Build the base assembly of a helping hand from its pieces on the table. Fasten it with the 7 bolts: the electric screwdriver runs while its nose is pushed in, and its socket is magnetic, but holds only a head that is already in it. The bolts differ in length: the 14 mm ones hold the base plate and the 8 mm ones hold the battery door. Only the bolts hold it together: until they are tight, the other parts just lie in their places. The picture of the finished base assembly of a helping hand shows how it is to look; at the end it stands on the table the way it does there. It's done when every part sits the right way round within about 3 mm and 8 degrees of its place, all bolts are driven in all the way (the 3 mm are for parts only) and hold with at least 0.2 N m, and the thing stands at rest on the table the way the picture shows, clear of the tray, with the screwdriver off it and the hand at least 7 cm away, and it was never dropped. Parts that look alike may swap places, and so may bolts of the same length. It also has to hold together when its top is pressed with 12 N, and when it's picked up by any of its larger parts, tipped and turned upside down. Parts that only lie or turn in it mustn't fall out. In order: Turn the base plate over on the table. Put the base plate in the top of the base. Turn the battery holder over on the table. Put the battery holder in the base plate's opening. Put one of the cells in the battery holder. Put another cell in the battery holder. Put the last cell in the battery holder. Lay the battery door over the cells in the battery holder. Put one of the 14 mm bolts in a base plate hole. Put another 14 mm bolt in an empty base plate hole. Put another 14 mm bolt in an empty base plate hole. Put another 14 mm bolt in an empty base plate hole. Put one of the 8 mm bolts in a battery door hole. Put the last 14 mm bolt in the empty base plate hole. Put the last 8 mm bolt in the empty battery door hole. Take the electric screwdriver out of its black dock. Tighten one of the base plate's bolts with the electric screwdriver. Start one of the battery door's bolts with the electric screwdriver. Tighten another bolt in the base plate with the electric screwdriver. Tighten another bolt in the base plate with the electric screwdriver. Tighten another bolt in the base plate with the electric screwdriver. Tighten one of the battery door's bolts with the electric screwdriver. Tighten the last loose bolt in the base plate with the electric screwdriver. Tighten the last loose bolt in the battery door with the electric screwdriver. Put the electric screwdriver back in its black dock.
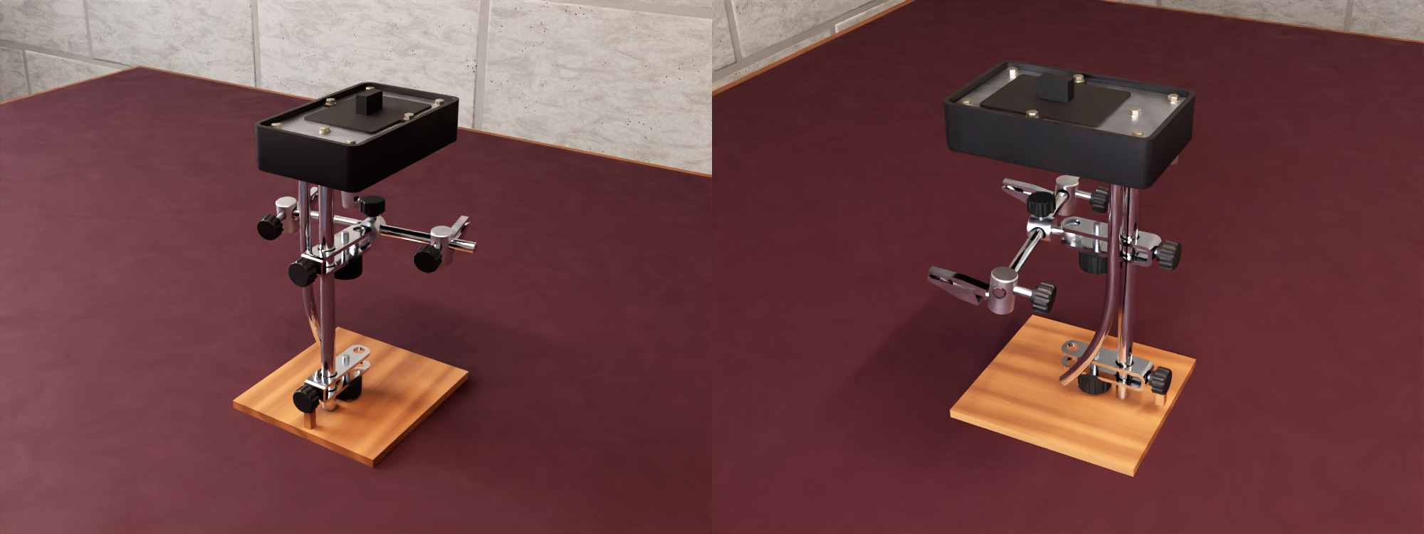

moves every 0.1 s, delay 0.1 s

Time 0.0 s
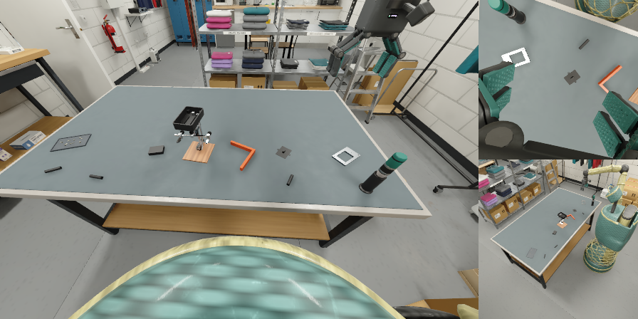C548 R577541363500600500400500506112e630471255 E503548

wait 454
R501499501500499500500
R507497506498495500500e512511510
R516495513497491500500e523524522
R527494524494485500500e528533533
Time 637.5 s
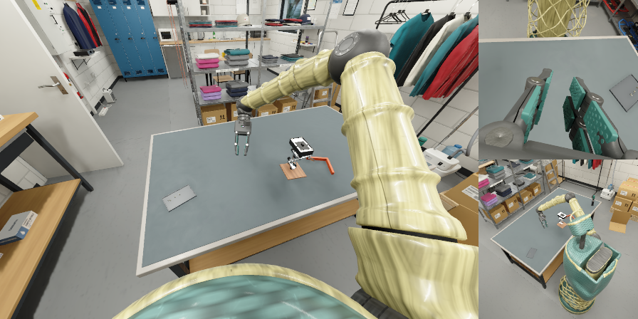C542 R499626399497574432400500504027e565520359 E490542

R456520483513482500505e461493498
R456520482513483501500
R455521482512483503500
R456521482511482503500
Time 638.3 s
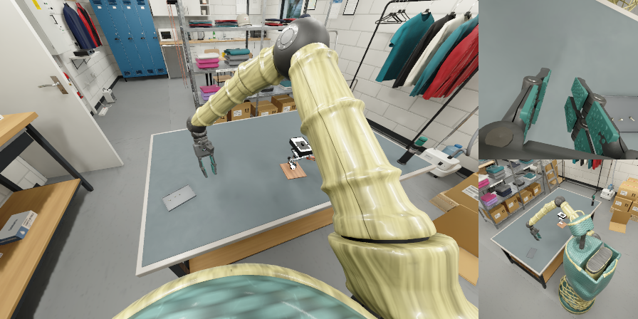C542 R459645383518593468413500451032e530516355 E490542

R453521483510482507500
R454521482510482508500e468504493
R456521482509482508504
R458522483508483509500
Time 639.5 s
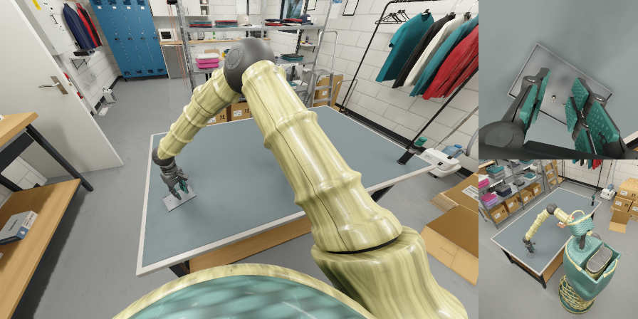C542 R427665371507600495442500418034e507524352 E490542

hold
hold
R500499500
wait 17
R500500500
hold
hold
hold
hold
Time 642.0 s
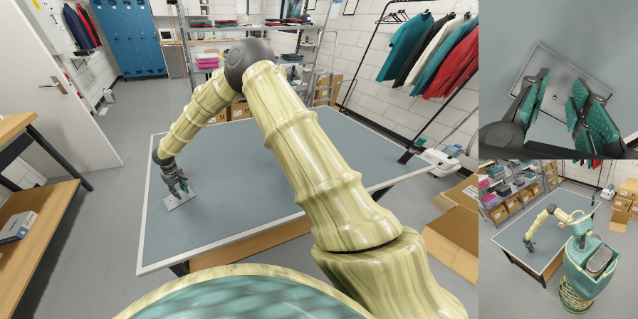C542 R427665371507600495442500418034e507523352 E490542

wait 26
R500502500500499500479
R500507500501498500500
R500510499501498500500
R500510499
R500508499500499500500
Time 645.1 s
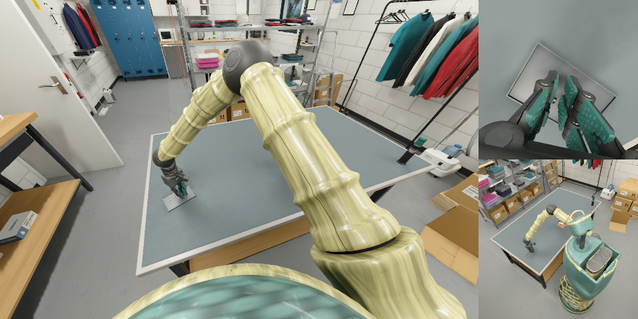C542 R427668371507600496444500417013e505525352 E490542

R500506499
R500504500
hold
hold
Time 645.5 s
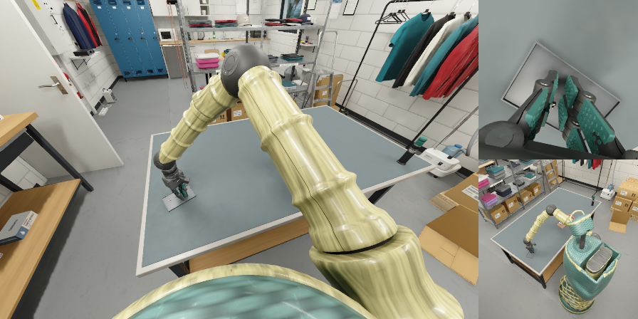C542 R427670371507600496445500417013e505526352 E490542

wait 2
Re483489486
hold
R499500499
hold
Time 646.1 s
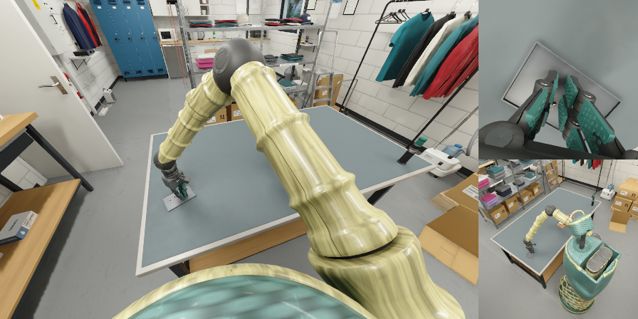C542 R427670371507600496445500417013e501523349 E490542

hold
hold
hold
hold
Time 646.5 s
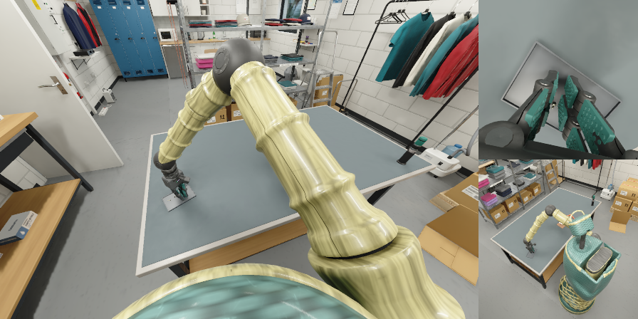C542 R427670371507600496445500417013e501523349 E490542

hold
hold
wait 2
R500500500500500500494
R500500500500500500494
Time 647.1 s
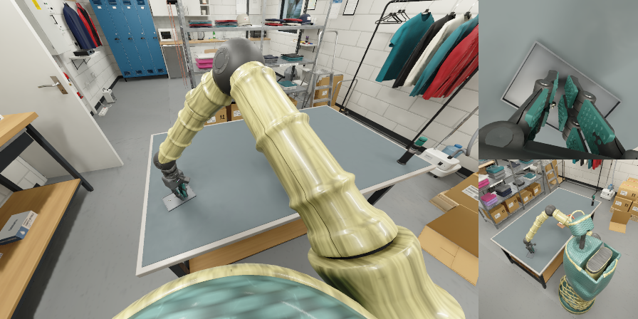C542 R427670371507600496445500417013e500523349 E490542

R500500500500500500491
hold
hold
hold
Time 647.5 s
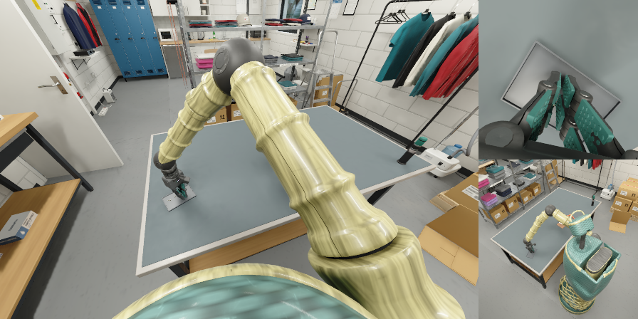C542 R427670371507600496445500417006e500523349 E490542

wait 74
R500499500
R500492500
R502482500499499499500
R510470503498494497500
R518463506497488495500
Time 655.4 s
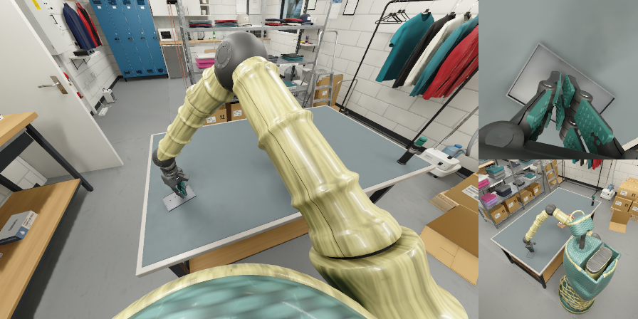C542 R429662371509599495448500414006e504519348 E490542

R526461510496482493500
R531461514496478491500e526485502
R532460515497477490500
R532459516498477489500
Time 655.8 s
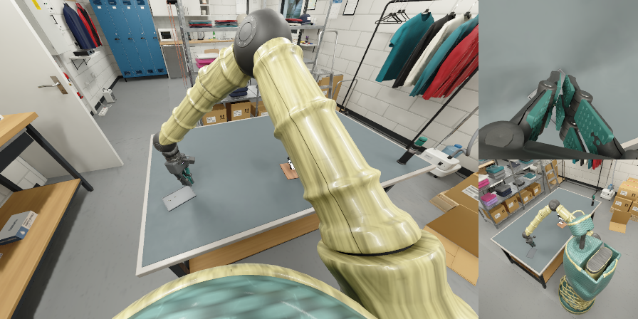C542 R440648376520598494472500404006e512513348 E490542

R533459515498476488500e516480493
R533459515499476488500
R533459515501476489500
R532458515502476489500e515474484
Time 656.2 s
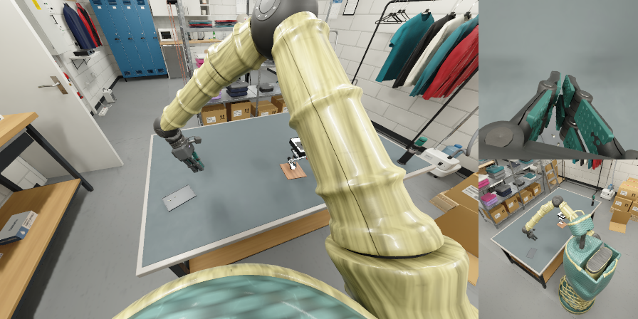C542 R454630383536593503508500400006e520504345 E490542

R532459513503476488500
R534462512503477488500
R537464512505478488500e519471479
R540468511506479489500
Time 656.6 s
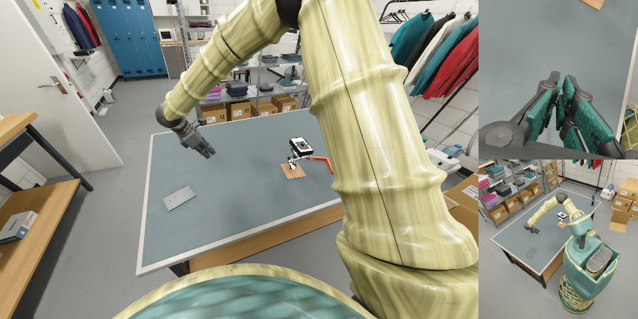C542 R471611389547585525546501411006e531488335 E490542

R542473511506481489500
R541477512507483489500e519477478
R543480512508485490500
R546484511509487491500e520480479
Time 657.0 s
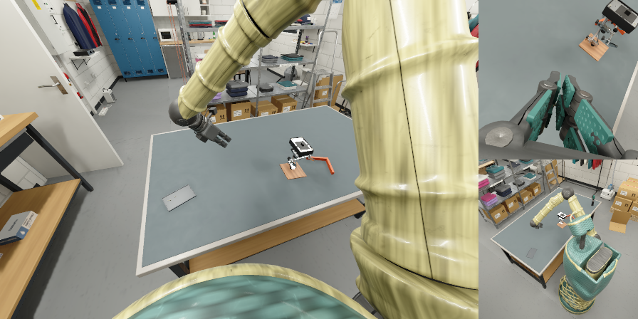C542 R487601394550575543565500424006e537480328 E490542

R550488511509488491500
R550494511509490491500e517487485
R550499510509492492500
R550502509509494493500e511494492
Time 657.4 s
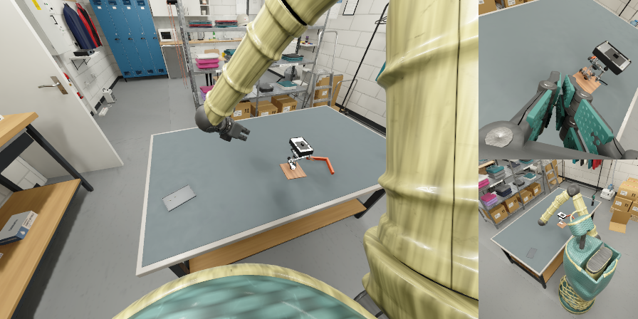C542 R509597399550562561577500437006e546472320 E490542

R549504508509496493500e509498498
R549507509509497493500
R549510511509498493500e506506508
R549511511509499493500
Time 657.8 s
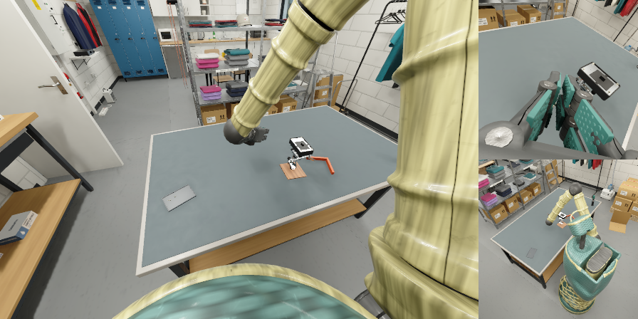C542 R530600403551548571581500442006e550471318 E490542

R549513510509499494500e508512516
R548513509509499494500
R549513509509499494500e510516520
R549512509509499494500e514518521
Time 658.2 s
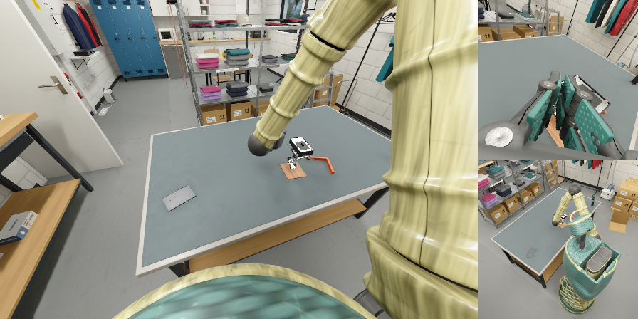C542 R555606408553531578583501444006e556477326 E490542

R548514509509500494500
R542517508508500494500e510523525
R526519506505499496500
R511519502
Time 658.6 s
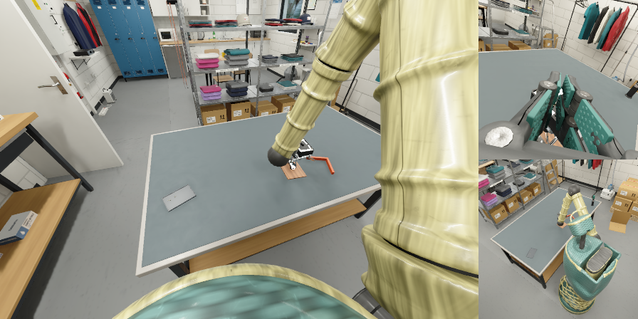C542 R572613411554519582583500445006e561486335 E490542

R502512500501500499500
hold
hold
hold
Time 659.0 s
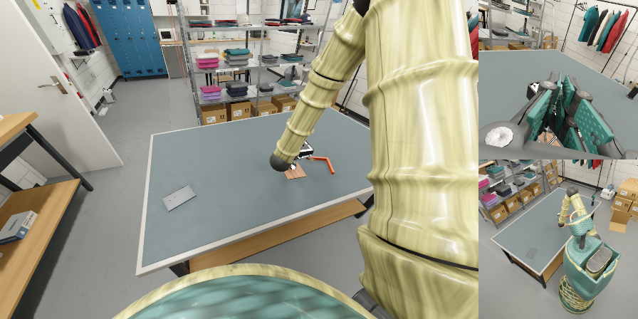C542 R573616411554518582583500445006e560489339 E490542

hold
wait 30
R501501499
R502502498
R502502497
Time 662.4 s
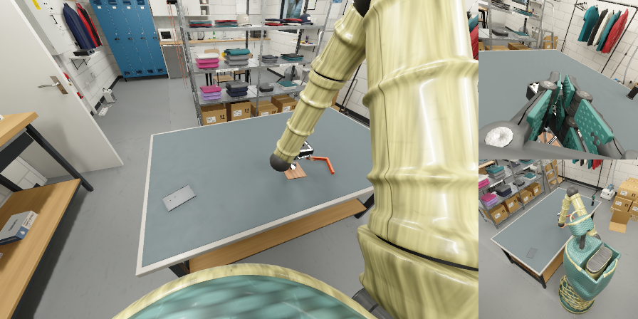C542 R573616411554518582583500445006e560489339 E490542

R501501498
R500501499
R500501500
hold
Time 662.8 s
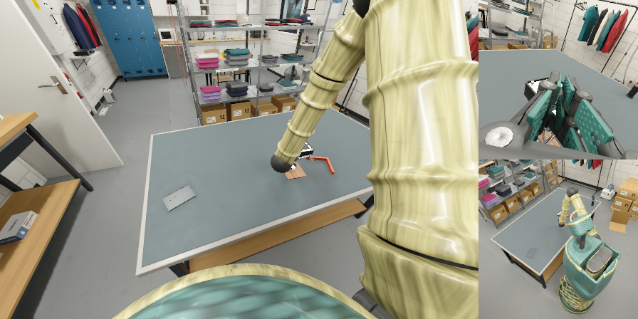C542 R573617410554518582583500445006e560490339 E490542

R499501501
hold
R499501500
R500500499
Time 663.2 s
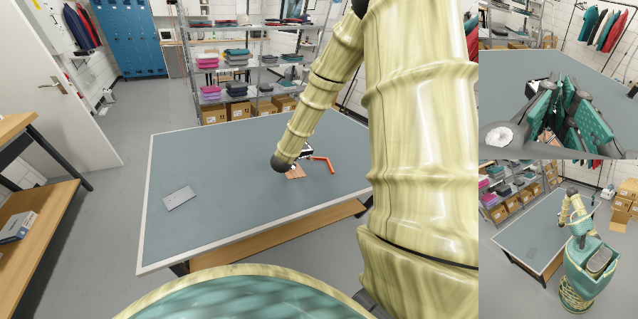C542 R573617411554518582583500445006e560490339 E490542

hold
R500500500
R500501500
hold
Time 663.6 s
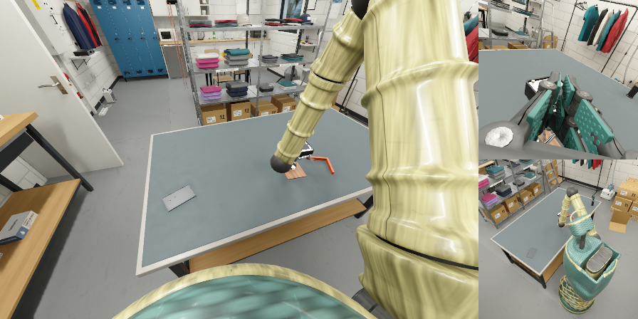C542 R573617410554518582583500445006e560490339 E490542

R500501500
hold
hold
hold
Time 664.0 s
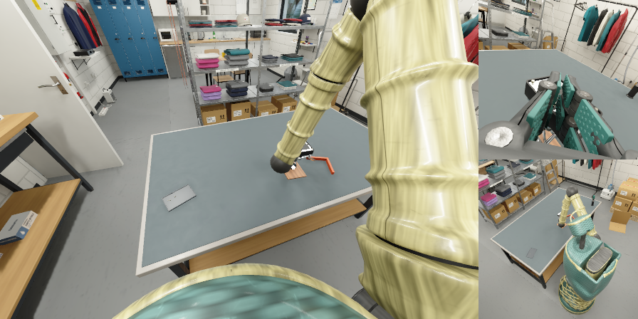C542 R573617410554518582583500445006e560490340 E490542

hold
hold
hold
hold
hold
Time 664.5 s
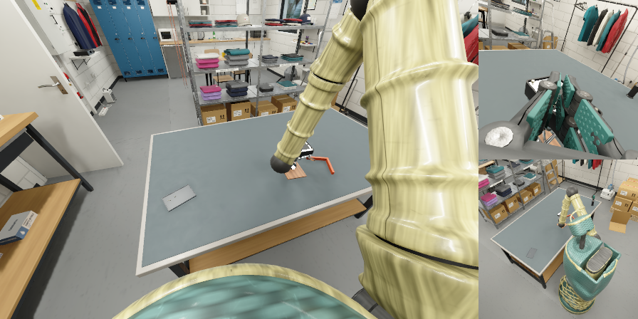C542 R573617410554518582583500445006e560490340 E490542

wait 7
R500500500
hold
R500500500500500500515
R500500500500501500505
hold
hold
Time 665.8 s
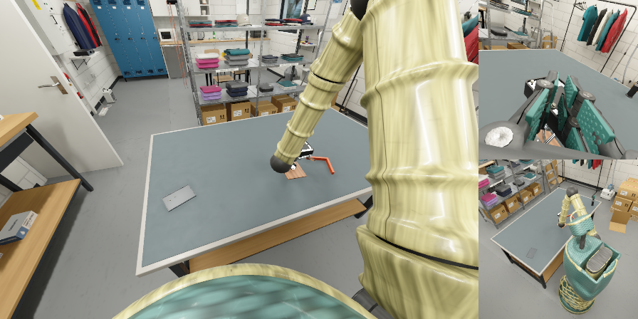C542 R573617410555518582583500444011e560490340 E490542

hold
hold
hold
hold
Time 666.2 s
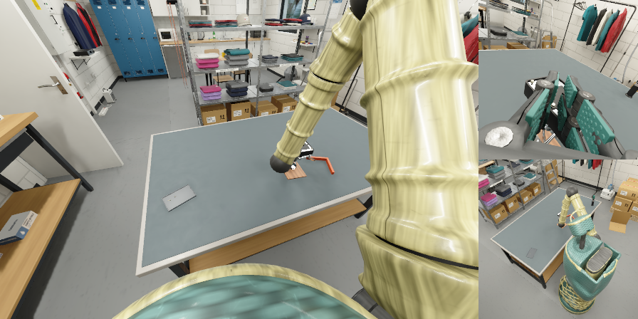C542 R573617410555518581583500444011e560490340 E490542

R500499500
R499498500
R499496500
R500495500
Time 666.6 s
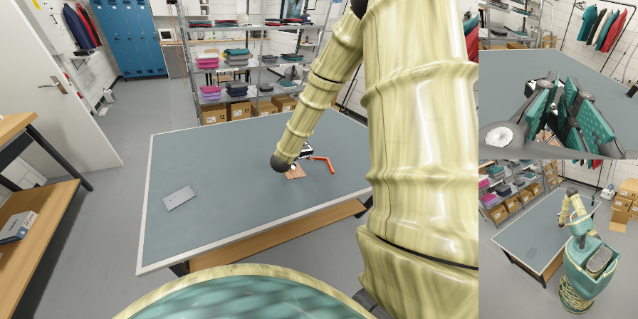C542 R573617410555518581583500444011e559490339 E490542

R500495499500500500509
R500496499
hold
hold
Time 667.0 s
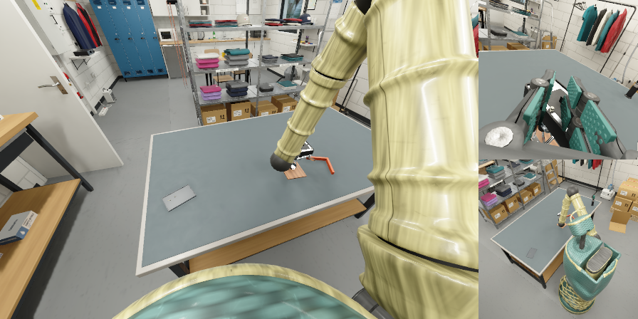C542 R573615410555518581583500444020e560488338 E490542

hold
hold
hold
hold
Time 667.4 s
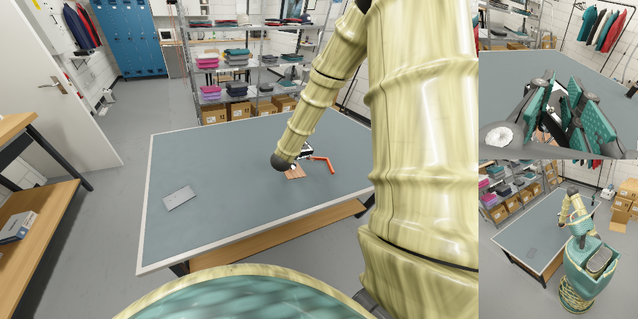C542 R573615410555518581583500444020e560488338 E490542

hold
hold
hold
hold
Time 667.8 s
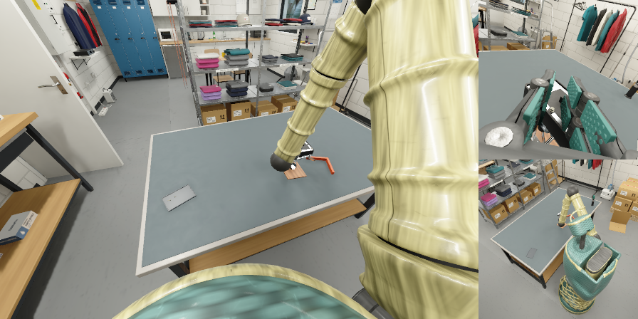C542 R573615410555518581583500444020e560488338 E490542

Re387498488
hold
R496496500
hold
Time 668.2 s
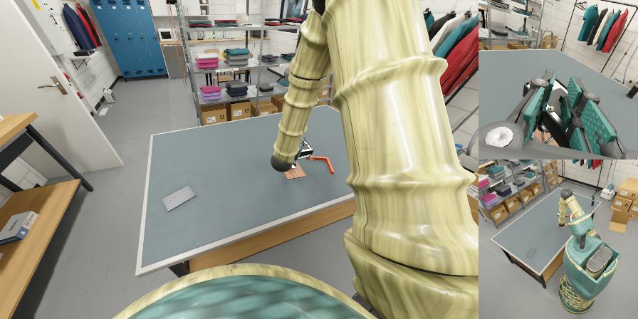C542 R573616410554518582583500445020e541488336 E490542

hold
hold
hold
hold
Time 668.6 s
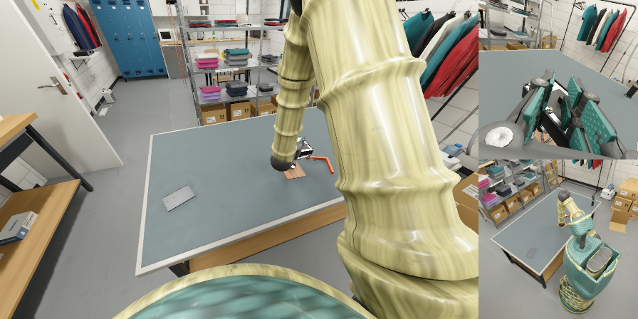C542 R573615410555518582583500444020e531488335 E490542

hold
hold
hold
hold
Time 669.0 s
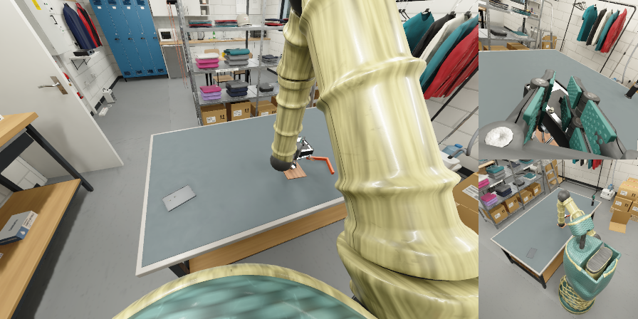C542 R573615410555518581583500444020e531488335 E490542

hold
hold
hold
hold
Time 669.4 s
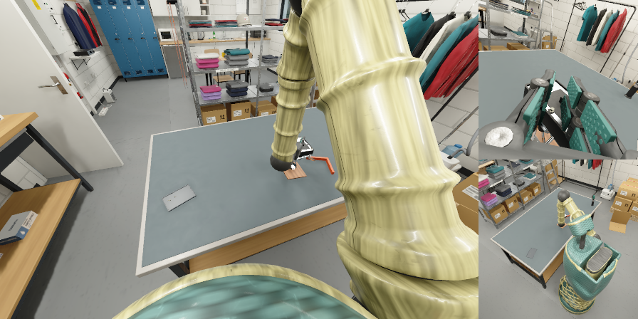C542 R573615410555518581583500444020e531488335 E490542

hold
hold
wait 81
R499499499500499500506
R497493496
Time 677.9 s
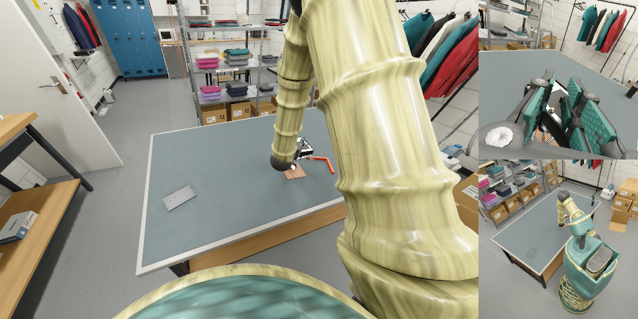C542 R573615410555518581583500444020e531488335 E490542

R493486492499500501500
R480484487497503502500
R466486485495506504497
R456490487493507505500e477481469
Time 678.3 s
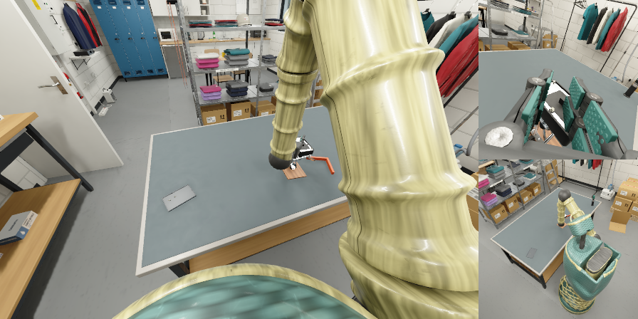C542 R569610407555520581582500443026e528483329 E490542

R451493488492507506500
R450497487492508507500e479487474
R448500485492508507500e488490481
R448504484492508507500e510494497
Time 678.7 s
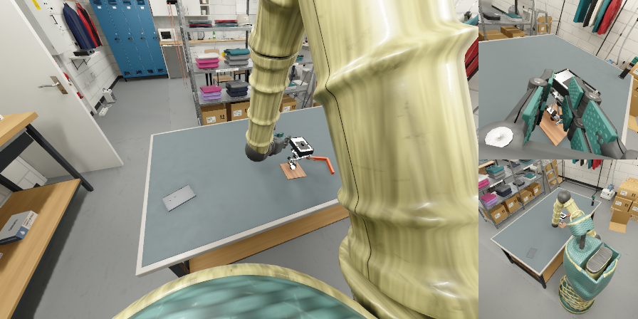C542 R549607401561534571576501435023e518476316 E490542

R450508485492508508500e515499506
R452513488492509508505e505505509
R451516489493508508500
R451517488493508508500e495511512
